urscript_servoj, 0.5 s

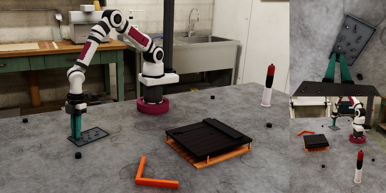R joints 69 48 96 -5 34 -28, 175 -427 20, 7 -10 -99, 80 60 0, 12. Camera 1182 -538 537, -87 36 -34, 38 92 0
servoj([1.1991, 0.8347, 1.6764, -0.0845, 0.5943, -0.4869])
rq_move(216)

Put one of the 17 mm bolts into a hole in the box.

servoj([1.1991, 0.8427, 1.6754, -0.0814, 0.5861, -0.4857])
